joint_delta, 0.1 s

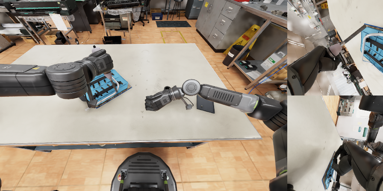R joints 79 49 -85 113 121 -38 -123, 431 -13 823, 49 63 -60, -79 62 0, 0, tips 18 40 106, 19 52 108, 6 44 64, -10 42 57, -22 41 52. L joints 123 54 -109 137 27 -74 13, 522 203 1005, 77 54 -34, -55 83 8, 0, tips 36 -63 103, 20 -36 70, 6 -34 70, -9 -31 65, -22 -29 64. Torso joints 187. Base. Camera 152 1 1260, 59 1 -80, 1 -100 0

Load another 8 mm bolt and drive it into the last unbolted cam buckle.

R502499498499499498504500t500502499i501495497m500500501r500500500l500500500 L501500502499504502501500t498498499i501490484m500488488r498487488l500488484 B500500500
